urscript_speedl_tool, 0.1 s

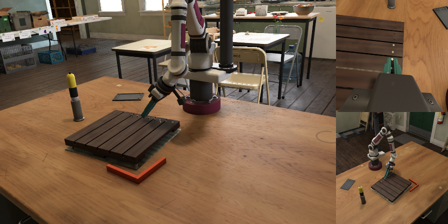R -117 440 1052, -55 78 28, 47 2 88, 6. Camera 506, -3 38 92, 100 7 0

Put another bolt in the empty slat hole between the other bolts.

speedl(in_tool([0.002, 0.004, 0.014, 0.00, 0.00, 0.00]), a=5)
rq_move(255)
